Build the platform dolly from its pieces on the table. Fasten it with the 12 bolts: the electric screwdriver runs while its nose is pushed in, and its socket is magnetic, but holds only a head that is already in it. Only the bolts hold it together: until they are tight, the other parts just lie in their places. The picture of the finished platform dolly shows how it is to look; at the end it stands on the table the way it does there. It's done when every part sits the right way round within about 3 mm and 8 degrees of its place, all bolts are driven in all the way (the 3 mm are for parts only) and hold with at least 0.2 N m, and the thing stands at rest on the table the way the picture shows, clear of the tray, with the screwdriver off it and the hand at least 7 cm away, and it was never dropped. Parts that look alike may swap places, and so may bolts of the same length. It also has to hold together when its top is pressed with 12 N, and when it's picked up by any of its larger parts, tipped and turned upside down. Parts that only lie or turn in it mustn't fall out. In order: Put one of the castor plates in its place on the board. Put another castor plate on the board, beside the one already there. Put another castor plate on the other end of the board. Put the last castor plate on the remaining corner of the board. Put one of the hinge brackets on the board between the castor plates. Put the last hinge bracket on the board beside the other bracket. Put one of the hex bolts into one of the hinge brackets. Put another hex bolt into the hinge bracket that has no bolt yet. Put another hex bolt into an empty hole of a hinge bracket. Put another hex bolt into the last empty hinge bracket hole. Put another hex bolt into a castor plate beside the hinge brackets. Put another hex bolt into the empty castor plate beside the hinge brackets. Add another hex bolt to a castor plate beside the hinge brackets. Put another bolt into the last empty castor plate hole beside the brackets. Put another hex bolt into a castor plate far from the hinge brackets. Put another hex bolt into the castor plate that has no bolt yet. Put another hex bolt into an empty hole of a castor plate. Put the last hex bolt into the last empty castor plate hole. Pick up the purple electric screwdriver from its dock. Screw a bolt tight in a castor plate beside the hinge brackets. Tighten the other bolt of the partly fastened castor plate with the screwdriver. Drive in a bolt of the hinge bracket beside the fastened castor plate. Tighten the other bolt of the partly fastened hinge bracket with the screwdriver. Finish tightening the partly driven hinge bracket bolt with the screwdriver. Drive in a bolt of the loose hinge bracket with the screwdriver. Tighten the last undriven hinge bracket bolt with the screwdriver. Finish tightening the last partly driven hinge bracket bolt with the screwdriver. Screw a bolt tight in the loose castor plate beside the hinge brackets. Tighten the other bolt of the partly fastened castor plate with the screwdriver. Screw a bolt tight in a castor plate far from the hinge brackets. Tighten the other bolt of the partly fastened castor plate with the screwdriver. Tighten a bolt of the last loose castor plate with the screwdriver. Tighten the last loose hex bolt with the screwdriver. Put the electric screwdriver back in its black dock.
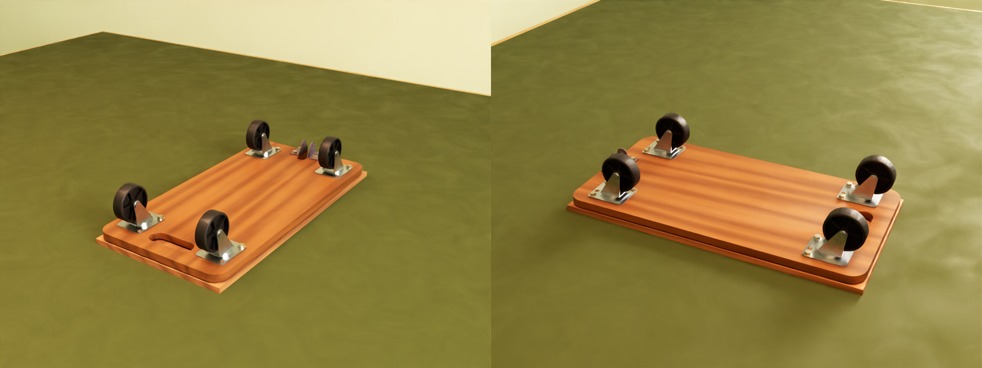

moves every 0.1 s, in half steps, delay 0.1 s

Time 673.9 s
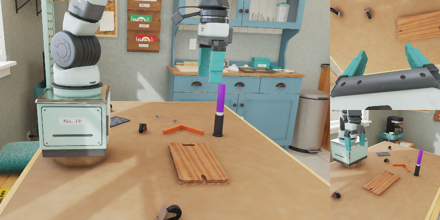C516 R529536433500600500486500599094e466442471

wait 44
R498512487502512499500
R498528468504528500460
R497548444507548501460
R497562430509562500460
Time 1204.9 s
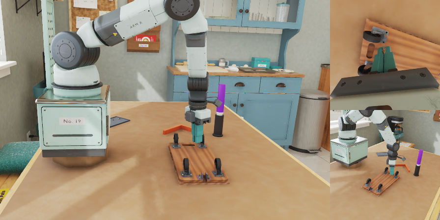C516 R536610518505600502557499418006e512486474

R504518505
R504514503
R500508500
R500504500
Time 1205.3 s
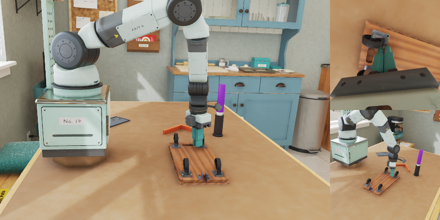C516 R537614519506600502556499417006e513488475

R500504500
hold
R500502500
hold
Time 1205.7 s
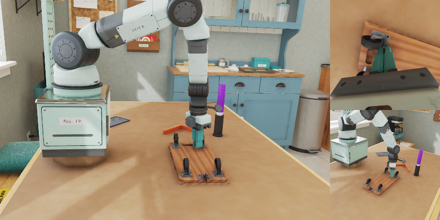C516 R537615519506600502556499417006e513489476

R498502501
hold
hold
hold
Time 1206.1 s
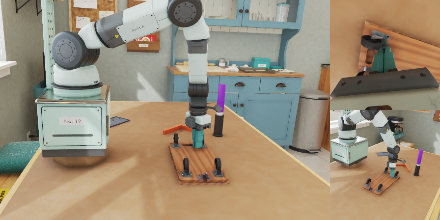C516 R537615519506600502556499417006e514489476

R499502503
R498502501
R498502501503500501500
hold
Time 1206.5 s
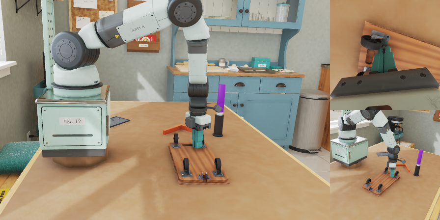C516 R537615519506600502556498417006e514489476

hold
hold
hold
hold
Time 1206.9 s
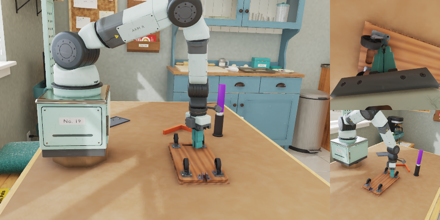C516 R537615519506600503556499417006e514489475

hold
hold
R499498503
R499496503
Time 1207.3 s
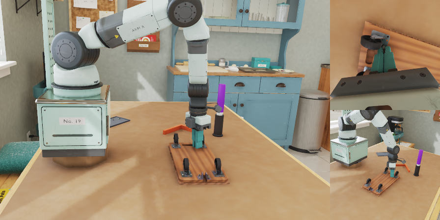C516 R537615519506600503556499417006e514489475

R499498503500500500500
hold
R499502498
hold
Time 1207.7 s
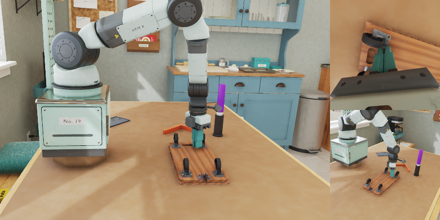C516 R536615519506600503556499417006e513489476

hold
hold
hold
hold
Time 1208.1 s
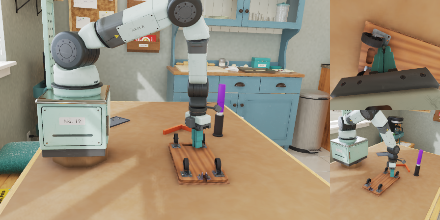C516 R536615519506600503556499417006e513489475

hold
hold
R500502500
hold
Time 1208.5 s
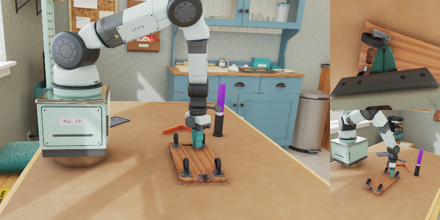C516 R536615519506600503556499417006e514489475

hold
hold
hold
hold
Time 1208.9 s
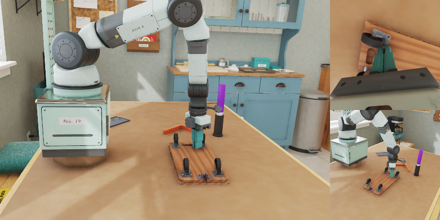C516 R536615519506600503556499417006e514489476

hold
hold
R500502500
R500502500500500500514
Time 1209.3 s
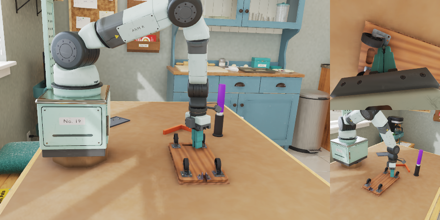C516 R536615519506600503556499417006e514489476

R500502500500500500505
hold
hold
hold
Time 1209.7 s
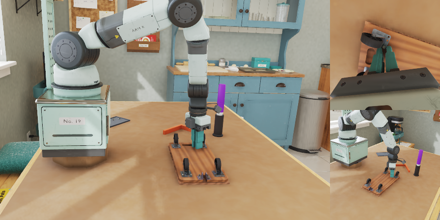C516 R536615519506600503556499417011e514489476

hold
hold
hold
hold
